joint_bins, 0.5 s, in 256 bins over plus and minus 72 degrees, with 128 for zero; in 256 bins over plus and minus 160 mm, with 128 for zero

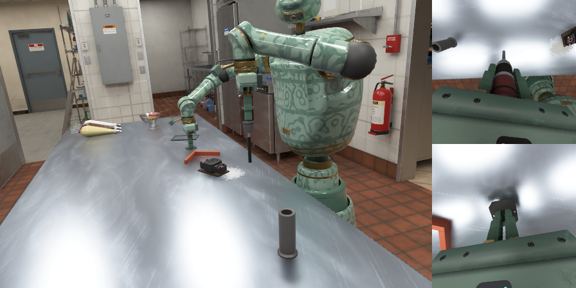R joints 82 59 -101 87 -119 76 11, 491 -389 15, 0 0 -100, -4 -100 0, 7. L joints 103 63 -78 108 144 -130 -102, 459 322 292, 1 0 -100, -28 -96 0, 34. Torso joints 291. Base. Camera 804 1164 480, -27 -92 -28, -95 30 -8

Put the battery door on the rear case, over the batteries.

132 130 128 133 127 133 128 0 128 128 128 128 128 128 128 55 128 128 128 128
